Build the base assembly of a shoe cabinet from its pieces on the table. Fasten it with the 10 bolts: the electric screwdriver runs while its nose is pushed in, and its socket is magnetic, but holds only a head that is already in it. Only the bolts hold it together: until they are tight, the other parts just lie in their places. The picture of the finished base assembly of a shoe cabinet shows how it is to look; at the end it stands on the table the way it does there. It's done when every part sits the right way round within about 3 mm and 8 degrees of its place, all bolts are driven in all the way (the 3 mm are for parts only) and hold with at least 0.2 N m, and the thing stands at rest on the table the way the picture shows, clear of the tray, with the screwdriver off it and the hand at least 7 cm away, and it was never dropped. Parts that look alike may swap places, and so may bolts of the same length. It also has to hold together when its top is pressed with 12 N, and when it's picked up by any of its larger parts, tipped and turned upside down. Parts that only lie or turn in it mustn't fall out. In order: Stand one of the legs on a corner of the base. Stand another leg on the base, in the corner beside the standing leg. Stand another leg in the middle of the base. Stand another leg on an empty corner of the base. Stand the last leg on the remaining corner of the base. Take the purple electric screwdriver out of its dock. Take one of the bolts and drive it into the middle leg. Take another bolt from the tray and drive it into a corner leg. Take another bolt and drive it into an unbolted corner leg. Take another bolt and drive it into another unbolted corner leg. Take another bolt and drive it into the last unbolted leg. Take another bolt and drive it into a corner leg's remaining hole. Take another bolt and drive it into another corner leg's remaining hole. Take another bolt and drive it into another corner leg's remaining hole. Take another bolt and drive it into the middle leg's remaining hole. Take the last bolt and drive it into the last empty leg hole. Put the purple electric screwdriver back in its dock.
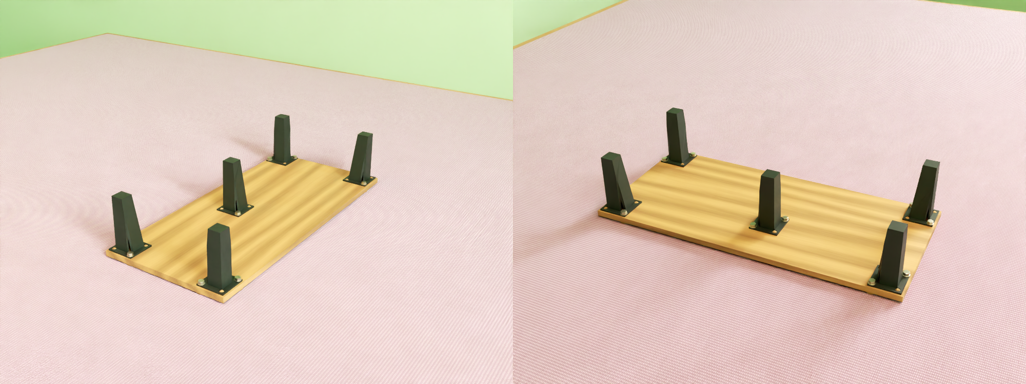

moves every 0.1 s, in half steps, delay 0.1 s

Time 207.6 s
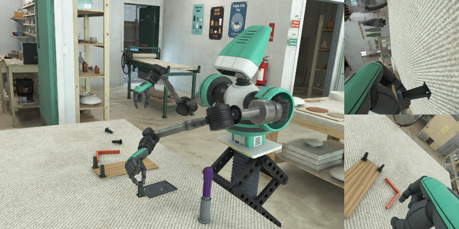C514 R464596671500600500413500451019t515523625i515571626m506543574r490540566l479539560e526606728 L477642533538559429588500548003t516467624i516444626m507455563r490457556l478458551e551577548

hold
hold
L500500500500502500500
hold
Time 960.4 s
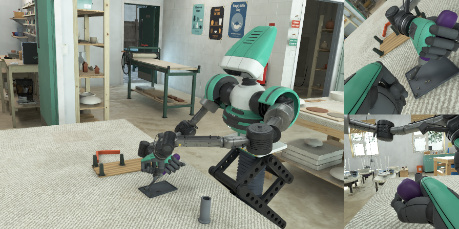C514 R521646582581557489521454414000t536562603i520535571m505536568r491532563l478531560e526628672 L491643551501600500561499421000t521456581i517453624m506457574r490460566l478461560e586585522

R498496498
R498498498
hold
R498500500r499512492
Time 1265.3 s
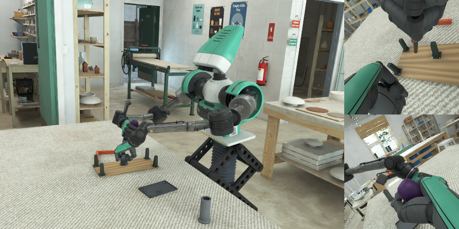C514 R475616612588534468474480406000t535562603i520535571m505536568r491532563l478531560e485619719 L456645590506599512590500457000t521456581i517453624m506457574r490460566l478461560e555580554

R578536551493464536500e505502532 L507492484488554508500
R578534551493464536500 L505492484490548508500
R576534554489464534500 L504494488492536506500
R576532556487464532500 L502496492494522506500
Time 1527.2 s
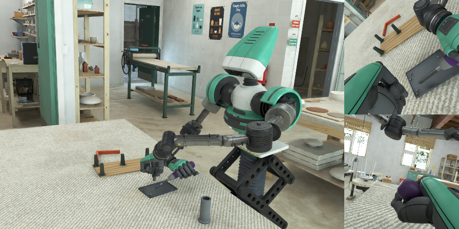C514 R535653574567563460516435426000t535563603i520535571m505536568r491533563l478532560e534633684 L490643551501600499561499421000t521456581i517453624m506457574r490460566l478461560e585583522

hold
Rl499510489
hold
hold
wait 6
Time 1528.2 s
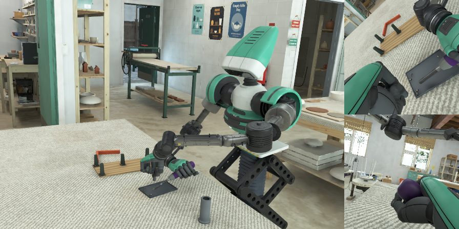C514 R535653574567563460516435426000t535563603i520535571m505536568r491533563l478532560e534633684 L490643551501600499561499421000t521456581i517453624m506457574r490460566l478461560e585583522

hold
hold
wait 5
Rl500510488
hold
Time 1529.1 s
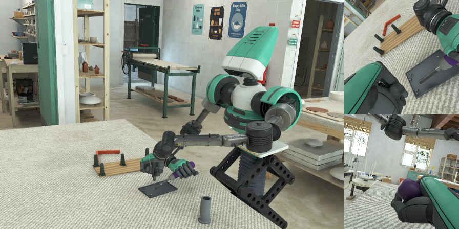C514 R535653574567563460516435426000t535563603i520535571m505536568r491533563l478532560e534633684 L490643551501600499561499421000t521456581i517453624m506457574r490460566l478461560e585583522

hold
hold
Ri502510484
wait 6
Rl500511489
hold
hold
hold
hold
hold
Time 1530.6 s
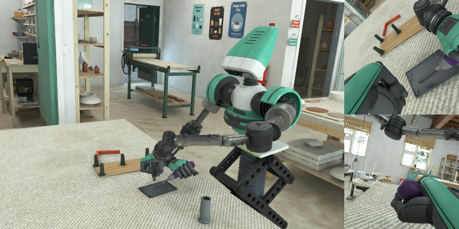C514 R535653574567563460516435426000t535563603i520535571m505536568r491533563l478532560e534633684 L490643551501600499561499421000t521456581i517453624m506457574r490460566l478461560e585583522

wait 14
Ri501510483
hold
hold
hold
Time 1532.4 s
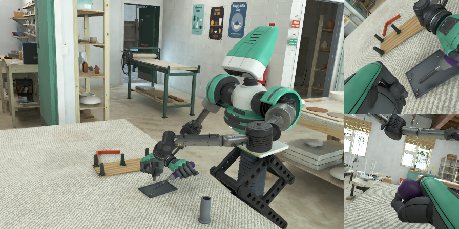C514 R535653574567563460516435426000t535563603i519535571m505536568r491533563l478532560e534633684 L490643551501600499561499421000t521456581i517453624m506457574r490460566l478461560e585583522

hold
hold
hold
hold
Rl499511490
hold
Ri502510483
hold
Rm501509488
Rl500510489
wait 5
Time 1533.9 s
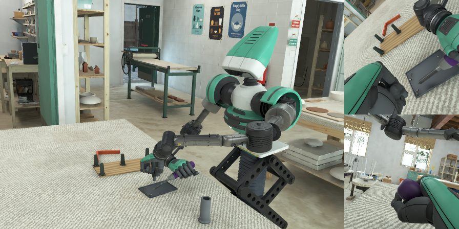C514 R535653574567563460516435426000t535563603i520535571m505536568r491533563l478532560e534633684 L490643551501600499561499421000t521456581i517453624m506457574r490460566l478461560e585583522

hold
hold
hold
hold
Rr499511491
hold
hold
hold
hold
Rl500510489
hold
hold
Ri502510484r499512492
hold
hold
hold
hold
Rm501509489
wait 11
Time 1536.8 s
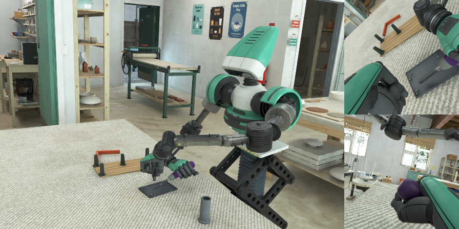C514 R535653574567563460516435426000t535563603i520535571m506536568r491533563l478532560e534633684 L490643551501600499561499421000t521456581i517453624m506457574r490460566l478461560e585583522

hold
R500488500 L500500502504496496500
R500476500 L500502506508492492500
R492456506510498492500 L500506512513486484500
R484436515519494479500 L503510520521482475500
R473418519527492469500 L501512522529476471500
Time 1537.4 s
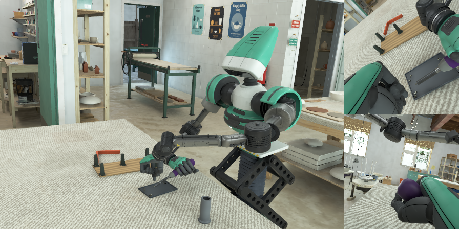C514 R534647575570561463514438423000t535563603i520535571m506536568r491533563l478532560e531631684 L491644553509599506567499426000t521456581i517453624m506457574r490460566l478461560e582584524

R469410521531492463500 L501512522531474471500
R467410521533492459500r498512492e458466497 L503514522533474473500
R469412523533492459500 L505516526535474473500
R471412523531490459500m500509489 L505516526535474475500
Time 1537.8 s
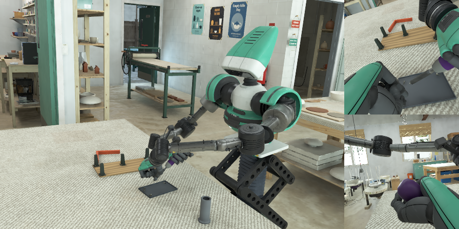C514 R529628580587545479503454411000t535563603i520535571m506536568r491533563l478532560e523624684 L492647558526591532579499439000t521456581i517453624m506457574r490460566l478461560e579589528

R473410521531490457500 L503516524537474477500
R475410521529492455500 L505516522539474479500e502528510
R477412521529492457500 L507520522539474481500
R477416523527492457500m501509489 L507520522539474483500
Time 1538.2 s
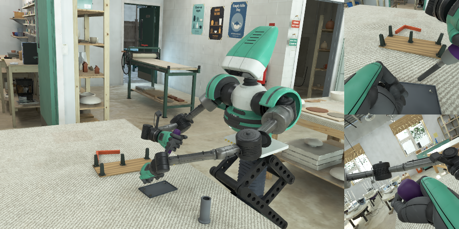C514 R524611584597522491497471404000t535563603i520535571m505536568r490533563l478532560e519621683 L493649564531576557588499452000t521456581i517453624m506457574r490460566l478461560e579594530

R477420523525492459500e482480509 L509520522538474485500
R481436519517494467500 L507514518532480489500
R488456510511496480500 L502510512522486493500
R494478506506496490500 L500504506512492496500
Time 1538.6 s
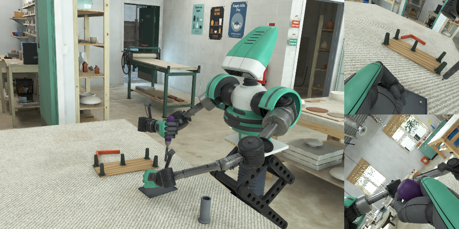C514 R519595589600494497497489401000t535563603i520535571m505536568r490533563l478532560e516617685 L494652569527555579595499468000t521456581i517453624m506457574r490460566l478461560e583602531

R498492502502498496500
hold
R502498500r499512492 L502500500
Ri502510483
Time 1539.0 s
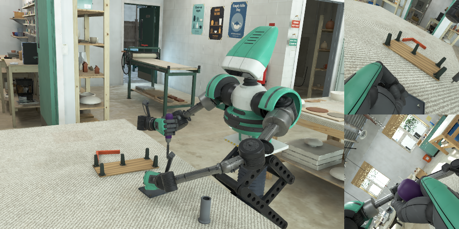C514 R518592590599488499498492400000t535563603i520535571m505536568r490533563l478532560e516617684 L494653570525550583596499471000t521456581i517453624m506457574r490460566l478461560e583603532

hold
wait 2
B500498500
B499491500
B497482500
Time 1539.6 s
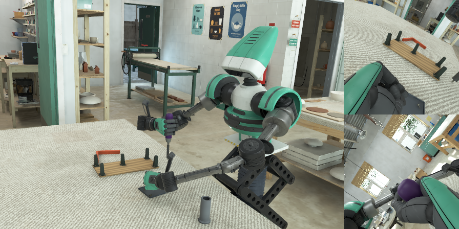C514 R518592590599488499498492400000t535563603i520535571m505536568r491533563l478532560e515617686 L494653570525550583596499471000t521456581i517453624m506457574r490460566l478461560e583603533

L498498506500500500500 B496472500
B495463500
B495456501
B494450501
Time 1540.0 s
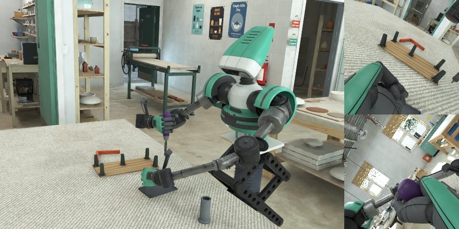C514 R514592602599488499498492400000t535563603i520535571m505536568r491533563l478532560e510617699 L489653582525550583596499471000t521456581i517453624m506457574r490460566l478461560e578604547

B493445501
B492441501
B492440501
B492441501
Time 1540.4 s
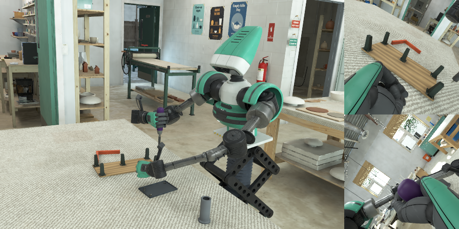C514 R505592623599488499498492400000t535563603i520535571m505536568r491533563l478532560e501617721 L481653604525550583596499472000t521456581i517453624m506457574r490460566l478461560e569604569

B493443501
Rl500510488 B493447500
B494452500
B495460500
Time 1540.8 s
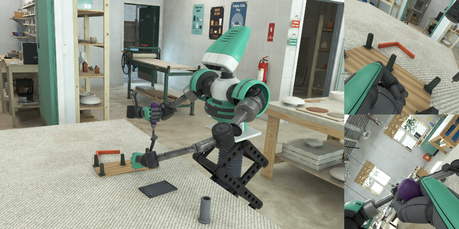C514 R498592643599488499498491400000t535563603i520535571m505536568r491533563l478532560e494617737 L473653623525550583596499472000t521456581i517453624m506457574r490460566l478461560e563604585

B496468501
B496477500
B498486500
hold
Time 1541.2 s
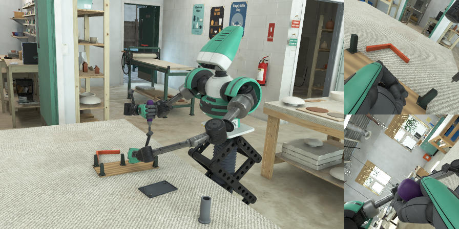C514 R492592657599488499498491400000t535563603i520535571m505536568r491533563l478531559e489617752 L467653637525550583596499472000t521456581i517453624m506457574r490460566l478461560e557604599

Rm501509489r499512492
Rl500510489
hold
hold
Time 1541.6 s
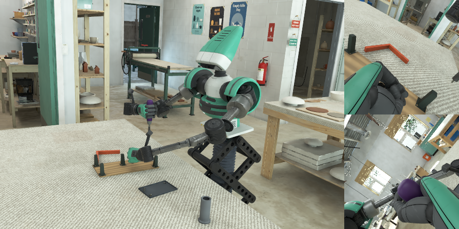C514 R492592657599488499498492400000t536563603i520535571m505536568r491533563l478531559e489617752 L467653637525550583596499472000t521456581i517453624m506457574r490460566l478461560e557604600

hold
hold
hold
hold
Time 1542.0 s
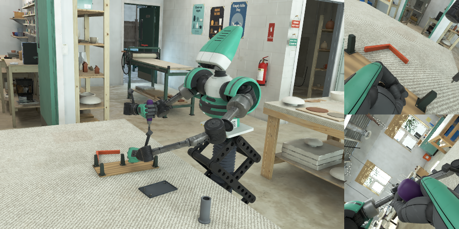C514 R492592657599488499498492400000t536563603i520535571m505536568r491533563l478531559e489617752 L467653637525550583596499472000t521456581i517453624m506457574r490460566l478461560e557604600

hold
hold
Rl500511489
hold
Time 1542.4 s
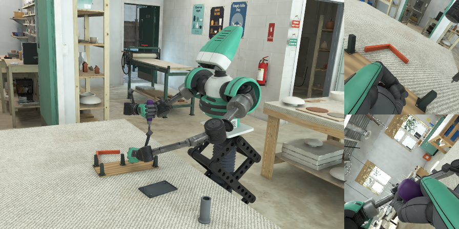C514 R492592657599488499498492400000t536563603i520535571m505536568r491533563l478532560e489617752 L467653637525550583596499472000t521456581i517453624m506457574r490460566l478461560e557604599

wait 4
Ri502510484
hold
hold
hold
Rr499511492
Rl499510490
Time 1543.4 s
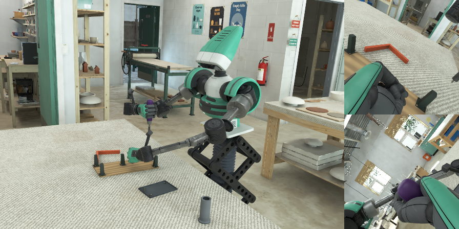C514 R492592657599488499498492400000t536563603i520535571m505536568r491533563l478532560e489617752 L467653637525550583596499472000t521456581i517453624m506457574r490460566l478461560e557604599

R502506498
R504516494
R510530490
R514542488
R514540488500502500500
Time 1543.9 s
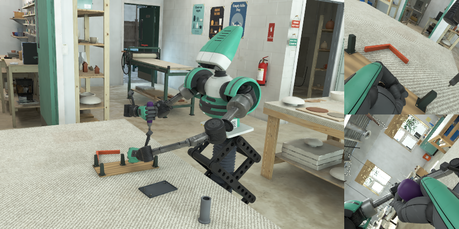C514 R493595656599488499498491400000t536563603i520535571m505536568r491533563l478532560e489618751 L467653637525550583596499472000t521456581i517453624m506457574r490460566l478461560e557604599

R508526492
R504512498
hold
hold
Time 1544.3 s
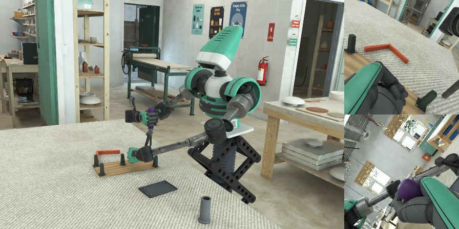C514 R495602654599488498497492400000t536563603i520535571m505536568r491533563l478532560e492620750 L467653637525550583596499472000t521456581i517453624m506457574r490460566l478461560e557604599

hold
hold
Rl500510489
hold
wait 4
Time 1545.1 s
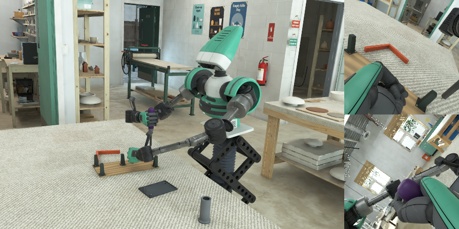C514 R495602654599488498497492400000t535563603i520535571m505536568r491533563l478532560e492620750 L467653637525550583596499472000t521456581i517453624m506457574r490460566l478461560e557604599

Ri501510483
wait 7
Rr498511492
hold
Ri502510484
hold
hold
hold
hold
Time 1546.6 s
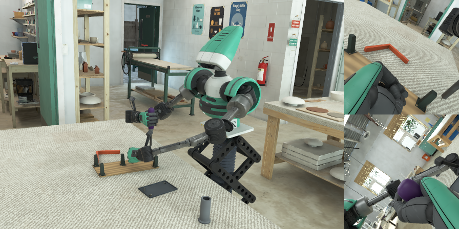C514 R495602654599488498497492400000t535563603i520535571m505536568r490533563l478532560e492620750 L467653637525550583596499472000t521456581i517453624m506457574r490460566l478461560e557604599

hold
Rr499512492l501511489
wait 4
Rl499510489
hold
hold
hold
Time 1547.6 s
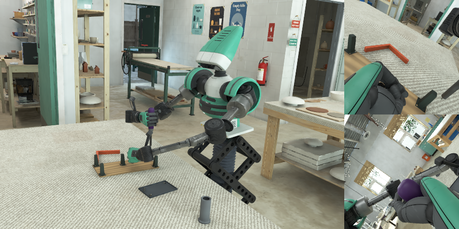C514 R495602654599488498497492400000t535563603i520535571m505536568r491533563l478532560e492620750 L467653637525550583596499472000t521456581i517453624m506457574r490460566l478461560e557604599

hold
hold
Rr499511492
hold
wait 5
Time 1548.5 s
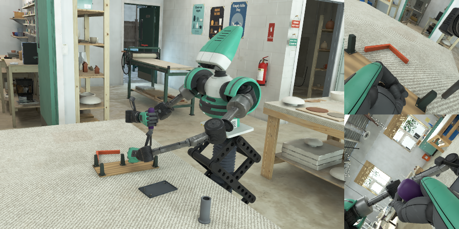C514 R495602654599488498497492400000t535563603i520535571m505536568r491533563l478532560e492620750 L467653637525550583596499472000t521456581i517453624m506457574r490460566l478461560e557604599

hold
hold
hold
hold
Ri502510483
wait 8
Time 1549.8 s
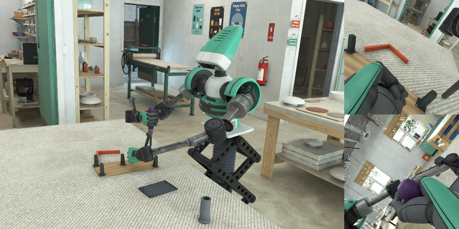C514 R495602654599488498497492400000t535563603i520535571m505536568r491533563l478532560e492620750 L467653637525550583596499472000t521456581i517453624m506457574r490460566l478461560e557604599

hold
Rl500510488
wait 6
Rl500510489
hold
hold
hold
Rr499512492
R500500500
R502510502
R502522502
R502534502
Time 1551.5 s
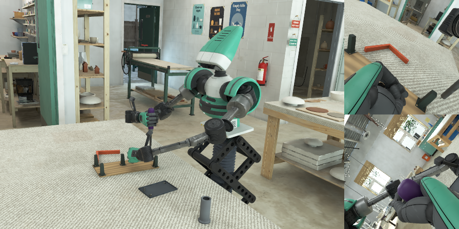C514 R495603654599488498497491400000t535563603i520535571m505536568r491533563l478531559e492621750 L467653637525550583596499472000t521456581i517453624m506457574r490460566l478461560e557604599

R500542502
R498548500
R498546500
R498536500i502510484
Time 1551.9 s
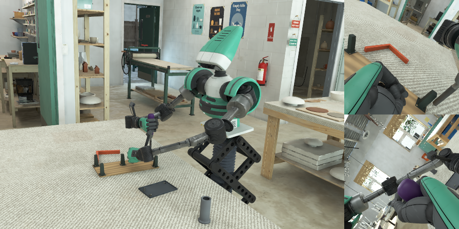C514 R494611654599488498497491400000t535563603i520535571m505536568r491533563l478531559e494623749 L467653637525550583596499472000t521456581i517453624m506457574r490460566l478461560e557604599

R500524500l500511490
R502510500
hold
hold
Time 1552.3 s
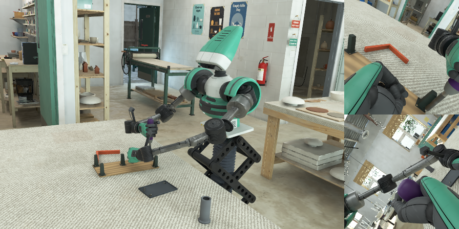C514 R494617654599487498497491400000t535563603i520535571m505536568r491533563l478532560e495624748 L467653637525550583596499472000t521456581i517453624m506457574r490460566l478461560e557604599

hold
Rl499510489
hold
hold
hold
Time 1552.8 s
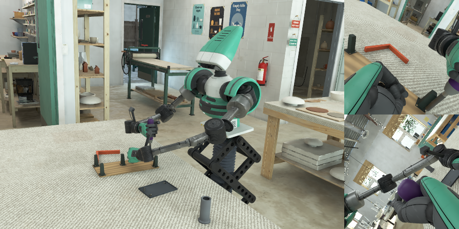C514 R494617654599488498497492400000t535563603i520535571m505536568r491533563l478532560e495624748 L467653637525550583596499472000t521456581i517453624m506457574r490460566l478461560e557604599

hold
hold
hold
hold
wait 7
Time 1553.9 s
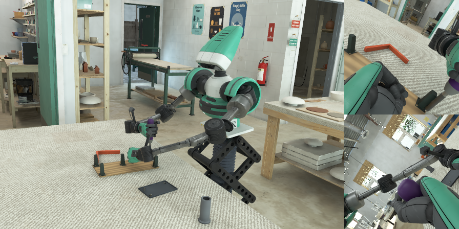C514 R494617654599488498497492400000t535563603i520535571m505536568r491533563l478532560e495624748 L467653637525550583596499472000t521456581i517453624m506457574r490460566l478461560e557604599

Rl500510489
hold
hold
hold
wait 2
